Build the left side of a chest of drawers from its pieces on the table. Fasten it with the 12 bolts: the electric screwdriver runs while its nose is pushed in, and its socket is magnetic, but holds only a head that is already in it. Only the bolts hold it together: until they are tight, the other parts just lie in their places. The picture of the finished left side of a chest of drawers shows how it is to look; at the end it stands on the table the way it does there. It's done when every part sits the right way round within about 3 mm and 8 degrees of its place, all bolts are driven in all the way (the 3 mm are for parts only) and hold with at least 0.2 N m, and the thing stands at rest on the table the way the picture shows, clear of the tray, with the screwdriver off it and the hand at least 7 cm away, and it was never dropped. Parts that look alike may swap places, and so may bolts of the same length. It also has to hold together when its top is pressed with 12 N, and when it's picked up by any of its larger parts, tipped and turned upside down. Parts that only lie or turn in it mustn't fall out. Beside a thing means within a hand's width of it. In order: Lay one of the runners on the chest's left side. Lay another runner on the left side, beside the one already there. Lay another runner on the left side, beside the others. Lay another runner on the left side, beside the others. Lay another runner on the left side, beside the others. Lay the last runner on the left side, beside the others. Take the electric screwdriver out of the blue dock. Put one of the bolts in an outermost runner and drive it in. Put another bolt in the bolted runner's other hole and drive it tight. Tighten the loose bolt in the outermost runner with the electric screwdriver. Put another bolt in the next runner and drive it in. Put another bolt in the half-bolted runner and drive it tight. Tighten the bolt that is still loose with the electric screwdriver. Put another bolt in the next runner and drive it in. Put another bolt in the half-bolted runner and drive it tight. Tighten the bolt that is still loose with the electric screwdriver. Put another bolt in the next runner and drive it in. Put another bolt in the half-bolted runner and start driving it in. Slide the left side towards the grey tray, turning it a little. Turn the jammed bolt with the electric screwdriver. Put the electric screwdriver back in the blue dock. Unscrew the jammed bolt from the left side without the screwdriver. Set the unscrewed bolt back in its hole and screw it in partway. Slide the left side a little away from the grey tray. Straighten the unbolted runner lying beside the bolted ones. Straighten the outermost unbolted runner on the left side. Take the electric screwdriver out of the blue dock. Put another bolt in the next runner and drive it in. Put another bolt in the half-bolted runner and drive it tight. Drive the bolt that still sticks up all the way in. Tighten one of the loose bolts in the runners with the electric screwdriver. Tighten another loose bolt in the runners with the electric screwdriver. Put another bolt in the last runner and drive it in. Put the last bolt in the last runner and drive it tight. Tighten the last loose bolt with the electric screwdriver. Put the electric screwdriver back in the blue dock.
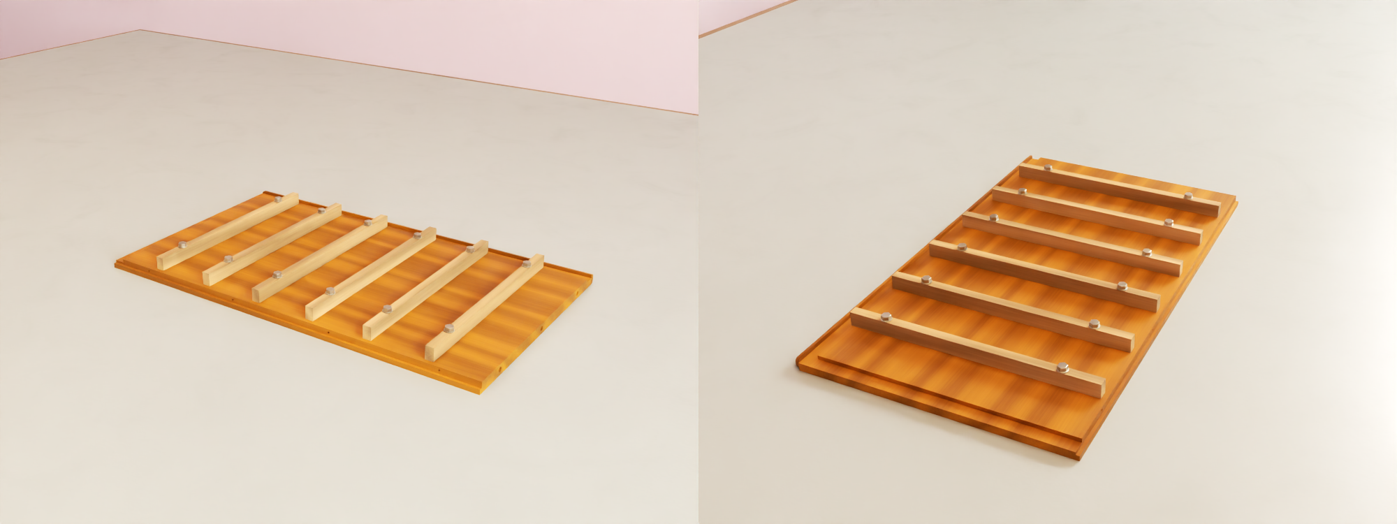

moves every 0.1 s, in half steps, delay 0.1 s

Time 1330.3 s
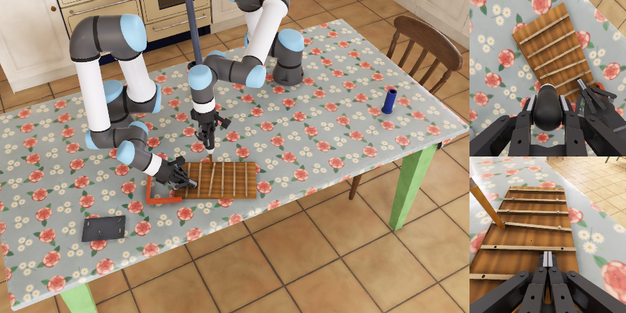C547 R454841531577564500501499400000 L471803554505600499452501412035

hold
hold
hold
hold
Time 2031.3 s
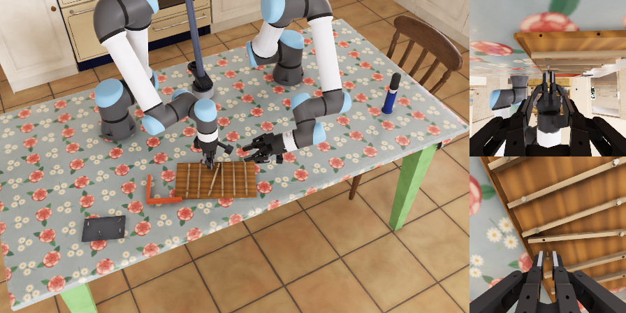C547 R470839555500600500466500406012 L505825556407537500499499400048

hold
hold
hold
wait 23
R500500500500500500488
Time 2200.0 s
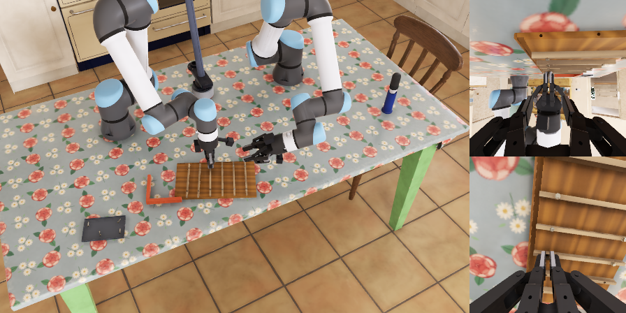C547 R470839555501600499508499400006 L505825556407537500499499400048

R500500500500552500500
R500500500500516500500
hold
hold
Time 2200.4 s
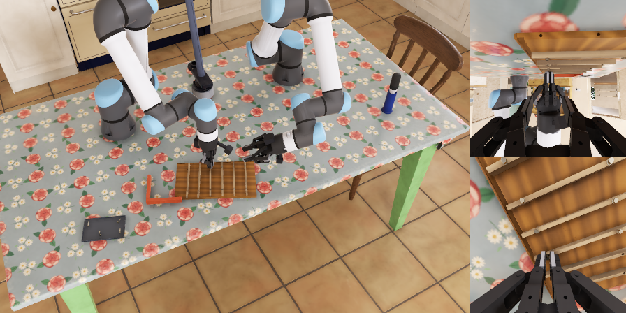C547 R470839555501600499465500406006 L505825556407537500499499400048

hold
hold
R500498500500500500514
R500498500500500500506
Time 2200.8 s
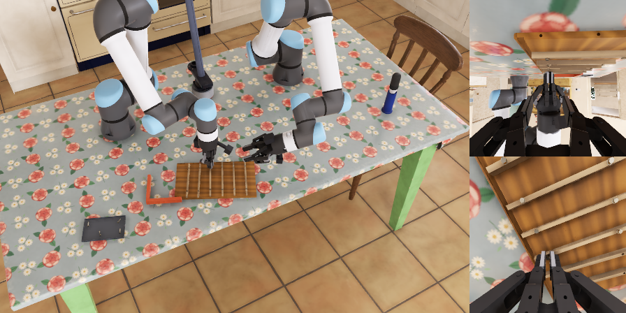C547 R470839555501600499465500406006 L505825556407537500499499400048

hold
hold
hold
hold
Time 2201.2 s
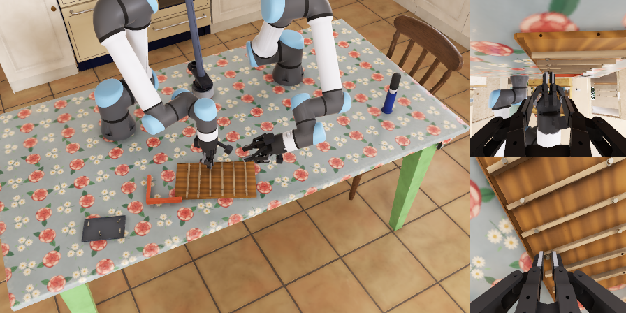C547 R470839555501600499465500406012 L505825556407537500499499400048

R500500500500480500500
R500500500500438500500
R500500500500404500500
R500500500500394500500
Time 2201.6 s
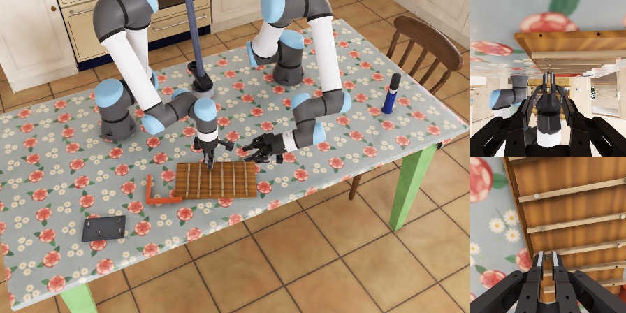C547 R470839555501600499496499400012 L505825556407537500499499400048

R500500500500394500500
R500500500500392500500
R500500500500392500500
R500500500500392500500
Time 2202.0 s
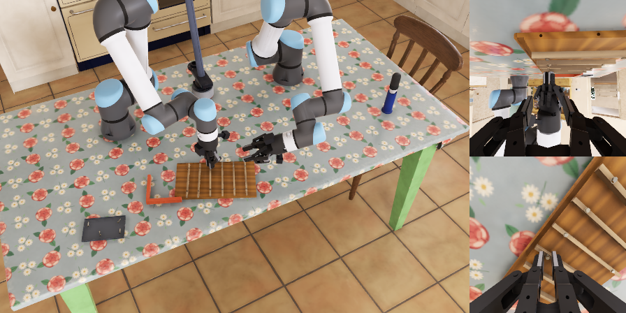C547 R470839555501600499570499429012 L505825556407537500499499400048

R500500500500392500500
R500500500500394500500
R500500500500394500500
R500500500500392500500
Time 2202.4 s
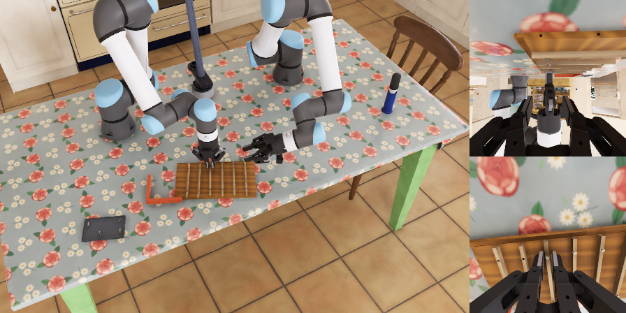C547 R470839555501600500600499503012 L505825556407537500499499400048

R500500500500394500500
R500500500500394500500
R500500500500394500500
R500500500500392500500
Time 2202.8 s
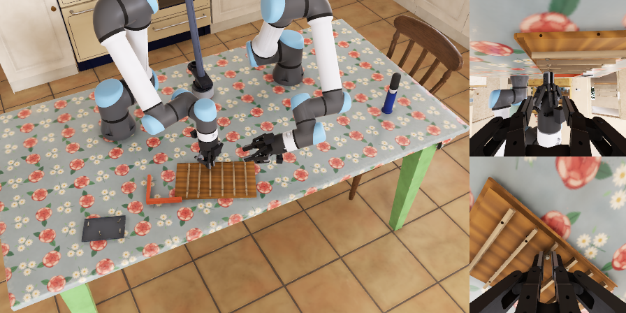C547 R471839555501600500567499574012 L505825556407537500499499400048

R500500500500392500500
R500500500500392500500
R500500500498392499500
R500500500498394499500
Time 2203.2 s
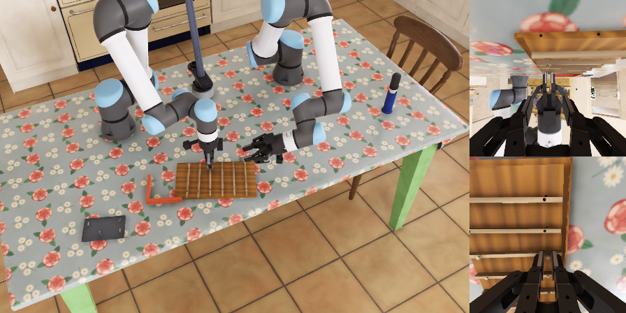C547 R470839555501600500490500600012 L505825556407537500499499400048

R500500500500394500500
R500500500500392500500
R500500500500392500500
R500500500500392500500
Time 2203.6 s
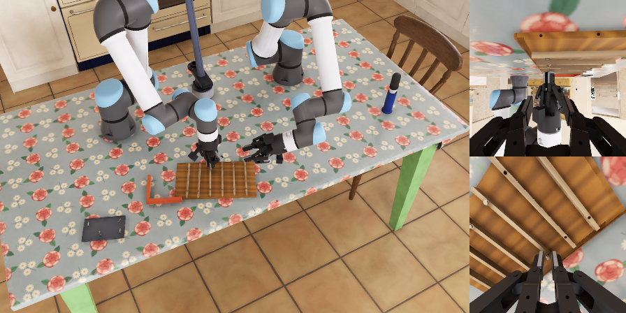C547 R470839555501600500421501561012 L505825556407537500499499400048

R500500500500392500500
R500500500500394500500
R500500500500414500500
R500500500500454500500
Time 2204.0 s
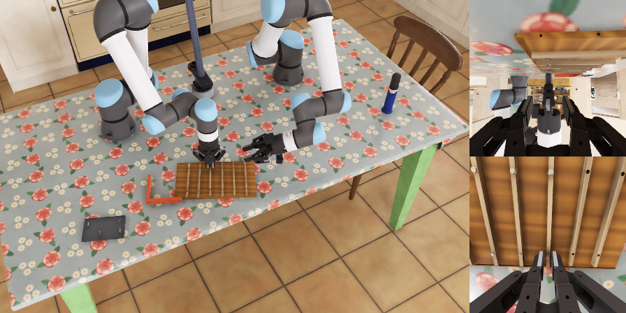C547 R470839555500600500401500486012 L505825556407537500499499400048

hold
hold
hold
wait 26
R500500500500500500488
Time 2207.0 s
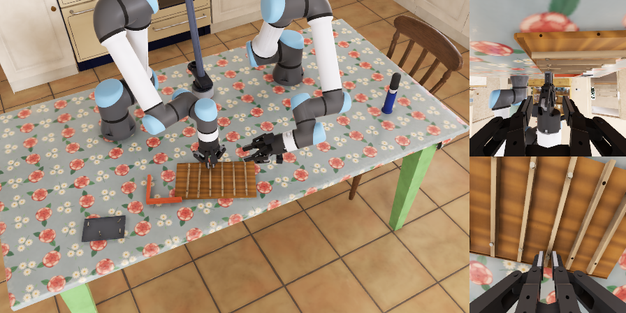C547 R470839555500600500403500475012 L505825556407537500499499400048

hold
hold
hold
hold
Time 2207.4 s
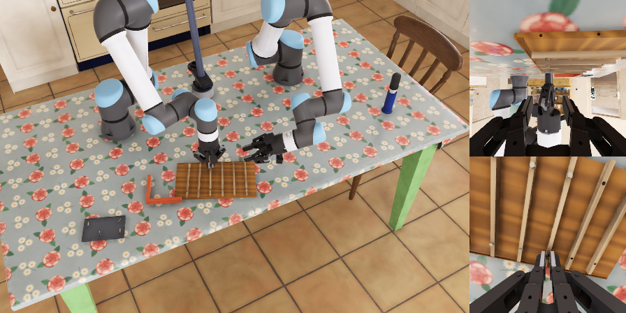C547 R470839555500600500403500475006 L505825556407537500499499400048

hold
hold
hold
hold
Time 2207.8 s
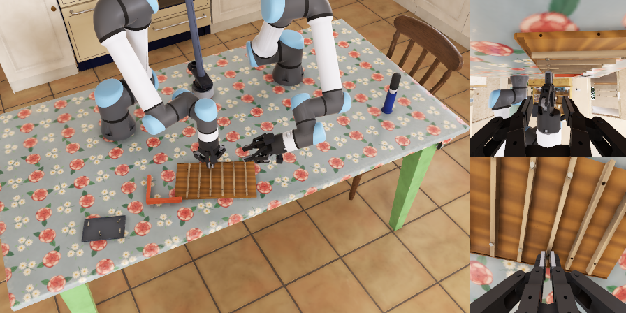C547 R470839555500600500403500475006 L505825556407537500499499400048

hold
hold
hold
R500500500500504500500
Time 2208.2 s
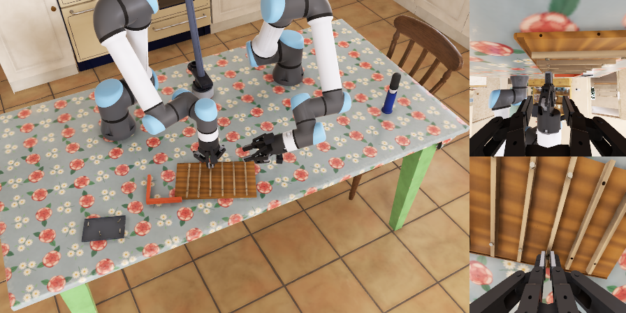C547 R470839555500600500403500475006 L505825556407537500499499400048

R500500500500538500500
R500500500500578500500
R500500500500596500500
R500500500500598500500
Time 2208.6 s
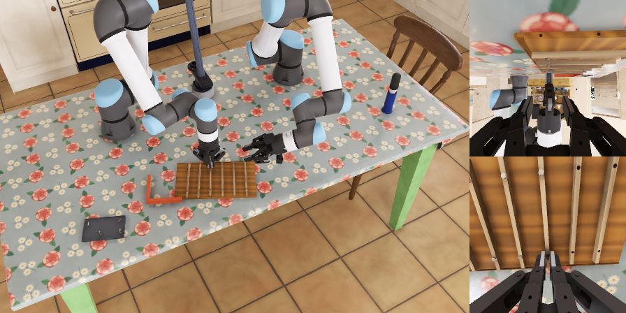C547 R470839555500600500401500514006 L505825556407537500499499400048

R499500502500600500500
R499500502500600500500
R499500502500600500500
R500500500500600500500
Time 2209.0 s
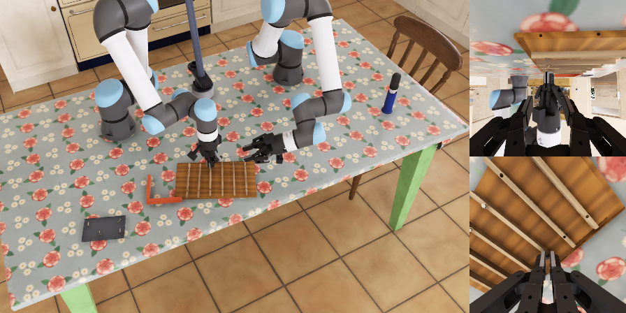C547 R470839555501600500438501579006 L505825556407537500499499400048

R500500500502598501500
R500500500502598501500
R500500500500600500500
R500500500500600500500
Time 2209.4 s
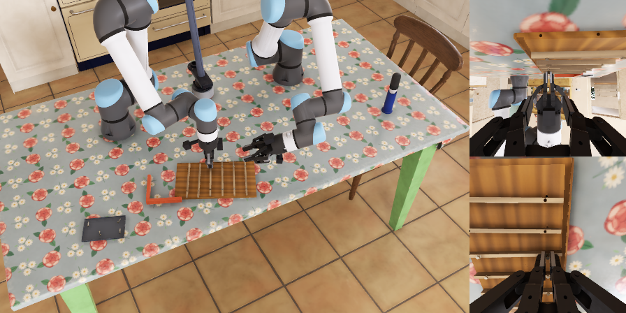C547 R470839555501600500509500600006 L505825556407537500499499400048

R500500500500600500500
R500500500500598500500
R500500500500598500500
R500500500500598500500
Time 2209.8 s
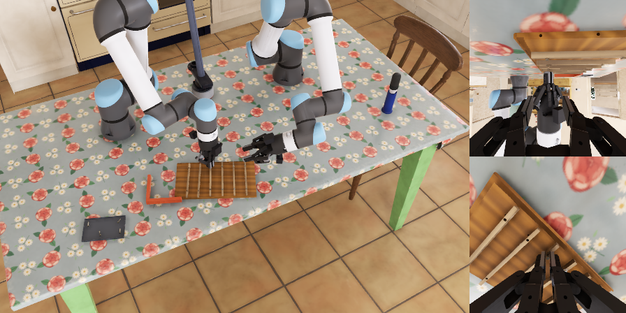C547 R470839555501600499575500566006 L505825556407537500499499400048

R500500500500600500500
R500500500500600500500
R500500500500600500500
R500500500500598500500
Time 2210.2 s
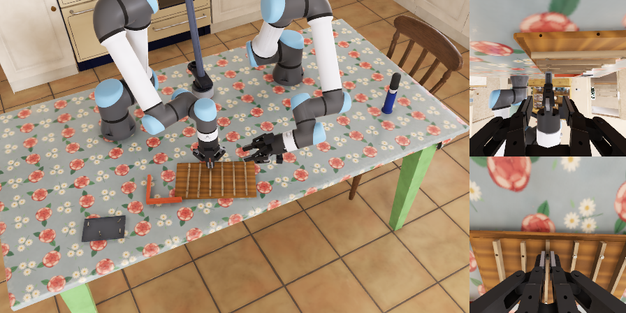C547 R470839555501600499600499496006 L505825556407537500499499400048

R500500500500598500500
R500500500500600500500
R500500500500600500500
R500500500500600500500
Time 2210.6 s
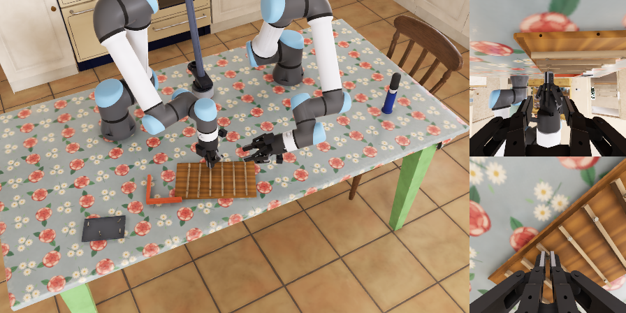C547 R470839555500600499570499428006 L505825556407537500499499400048

R500500500500600500500
R500500500500600500500
R500500500500598500500
R500500500500594500500
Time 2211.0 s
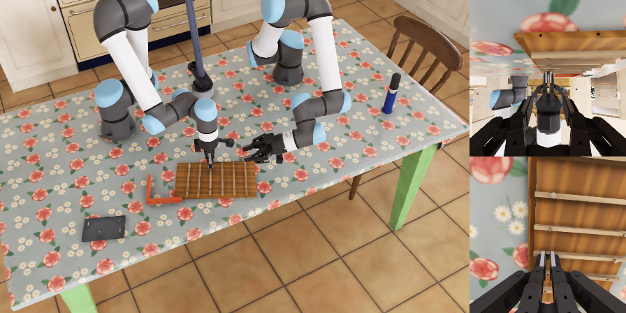C547 R470839555500600500501500400006 L505825556407537500499499400048

R500500500500562500500
R500500500498522499500
hold
R500500500500500500500
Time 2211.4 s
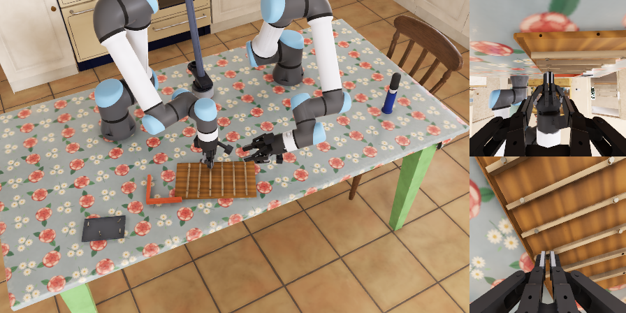C547 R470839555500600499465499406006 L505825556407537500499499400048

hold
hold
R500500500500500500514
R500500500500500500508
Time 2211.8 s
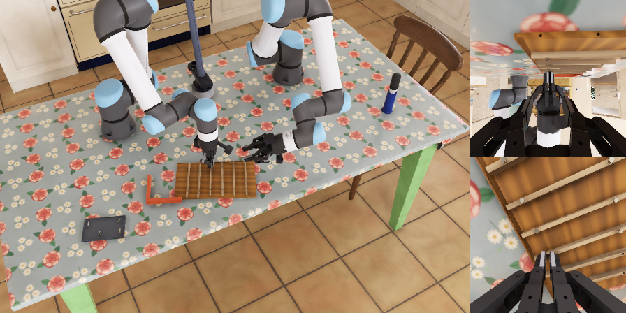C547 R470839555500600499465500406006 L505825556407537500499499400048

hold
hold
R500498500
R500488500
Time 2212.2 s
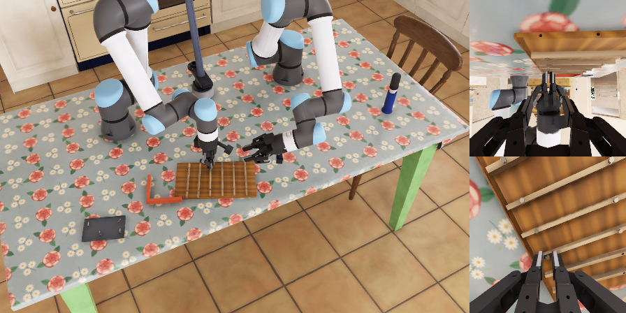C547 R470839555500600499465500406014 L505825556407537500499499400048

R500474500
R500460500
R500448500
R500450500
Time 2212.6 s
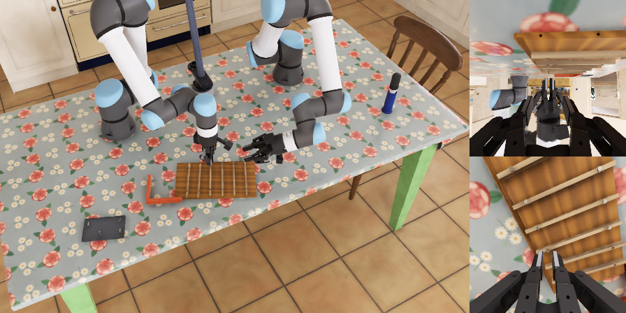C547 R470832555500600499465499406014 L505825556407537500499499400048

R500462500
R501478498
hold
hold
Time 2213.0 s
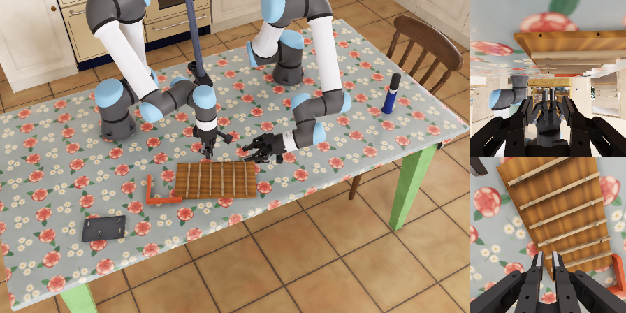C547 R470825555500600499465499406014 L505825556407537500499499400048

hold
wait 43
R500500500500500500504 L502500501
L511498505
R500500500500500500496 L521494511501502498500
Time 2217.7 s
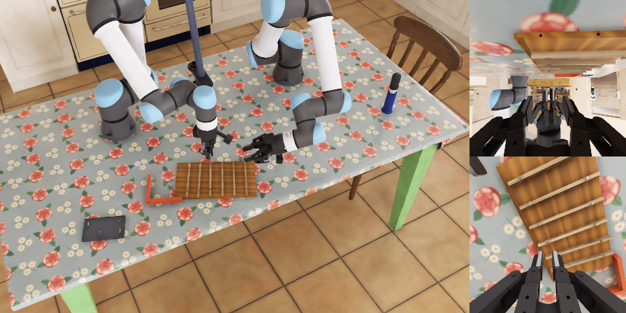C547 R470825555500600499465500406019 L505825556407537500499499400048

L540490522501508494500
L561488531500512491500
R500490500 L574484539500516489500
R502478501 L582480547499518487500
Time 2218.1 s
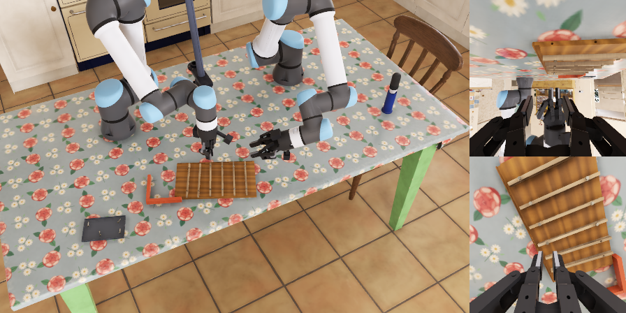C547 R470825555500600499465500406015 L514823560409541504495499400048

R503470499500478500500 L589478550498522484500
R503470497500450500500 L591480551499526482500
R505480493500426500500 L592478549498528479500
R509496489500410500500 L592478549496528479513
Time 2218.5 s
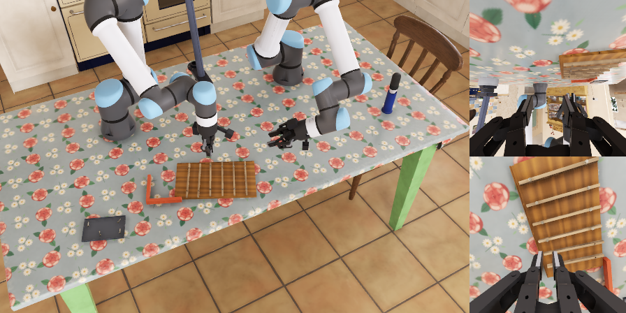C547 R471819555500600499482499402015 L532819571415551516481499402048

R510506487500404500500 L592478549494530478500
R509510489500404500500 L590478548494532478500
R508510491500402500500 L592478549492532479500
R508512491500402500500 L596478549490532478500
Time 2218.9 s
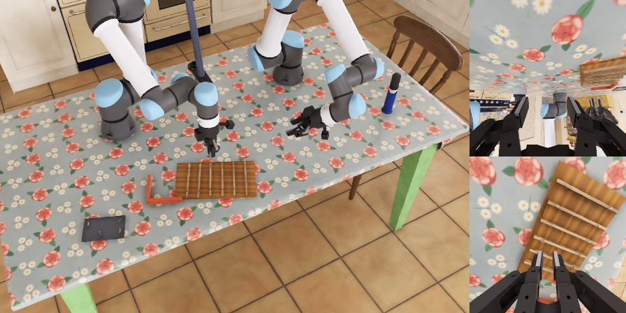C547 R473820552501600499550499414015 L552814582429564529461499408061

R508510491500402500500 L595478548490534478500
R508510491500402500500 L594478550488534477500
R508510492500402500500 L592480549488534477500
R506510492500402500500 L590480548486534478500
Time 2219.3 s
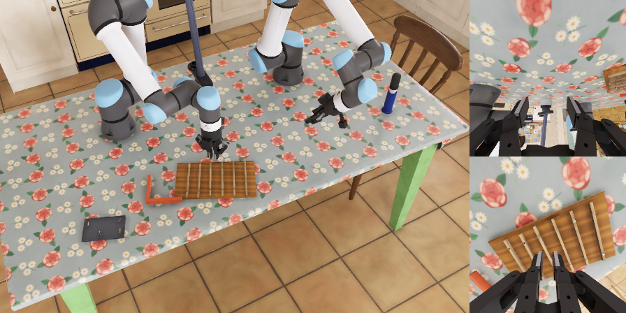C547 R475822550501600500596499471015 L573809593448577537441498420061

R506508492498402499500 L593478547483534479500
R506508492498404499500 L591478547482534481500
R505510493500404500500 L593478547482534481500
R505510493500402500500 L594478550481534483500
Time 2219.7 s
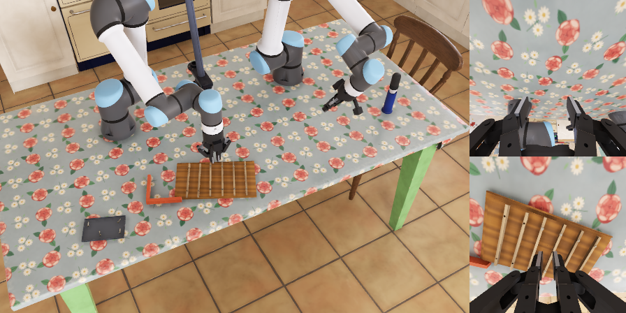C547 R476824548501600499590500544015 L592805603468587537423498437061

R508508492500402500500 L593478547480532485500
R508508492500402500500 L593478547480530487500
R508510492500404500500 L593478547481530487500
R506510492498402499500 L593478547481530489500
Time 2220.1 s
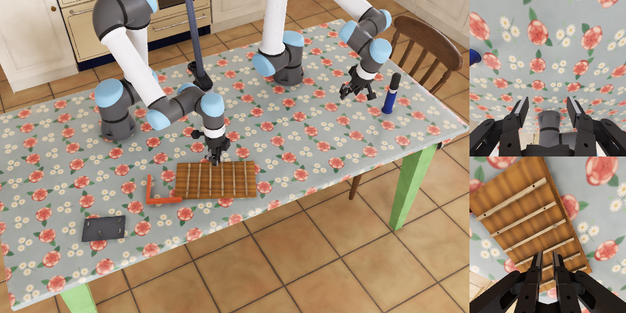C547 R478826547501600500536500593015 L613800614485595528410498457061

R506510492498402499500 L593478547480528491500
R508510492500404500500 L591476547480526491500
R508510491500402500500 L591476547482524492500
R508510491500402500500 L591478547484524493500
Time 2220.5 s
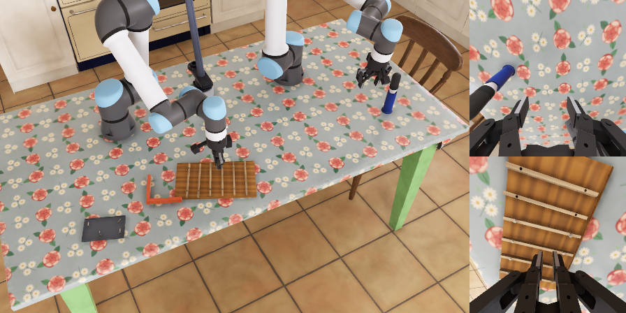C547 R479828545501600500464500593015 L633795624495599515403499476061

R508512491500402500500 L591478547485522495500
R508514491498404499500 L589478546486518496500
R508516491498404499500 L580482542490514498500
R508518491500408500500 L566484533492510499500
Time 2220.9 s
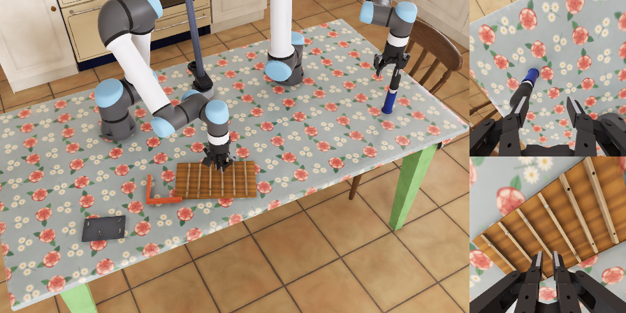C547 R481831543501600500410500544015 L652791634500600504400500493061

R506524492500436500500 L549492524496506498500
R505528493500474500500 L532498516
R502520496 L514502508
R500508500 L505502502
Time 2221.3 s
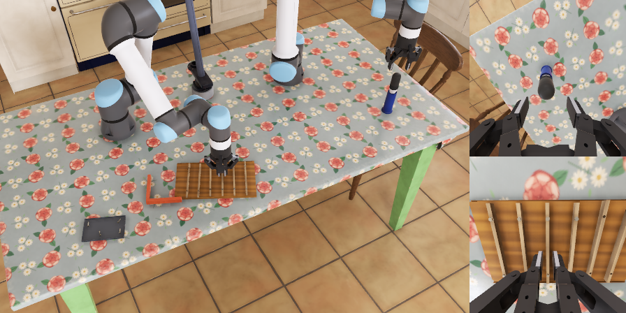C547 R482836541500600500400500498015 L664789640500600500400500498061

R500500500498500499500
hold
hold
hold
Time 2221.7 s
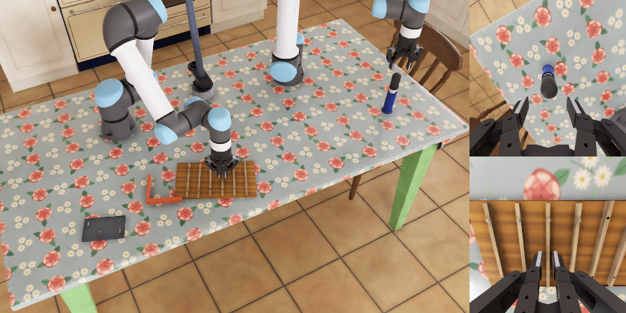C547 R482837541500600499400500498015 L664789640501600500400501498061

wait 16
R500502500
R500506500
R500510500
R500510500
